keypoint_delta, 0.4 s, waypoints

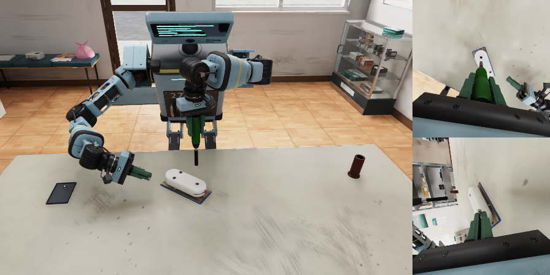R -214 694 826, 89 46 5, -43 87 -25, 3. L -33 498 827, 1 100 -1, -92 0 -39, 30. Camera 785, 0 54 84, 100 0 0

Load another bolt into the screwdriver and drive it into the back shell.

R543507499508472508520460496 L499500501527499511473499488
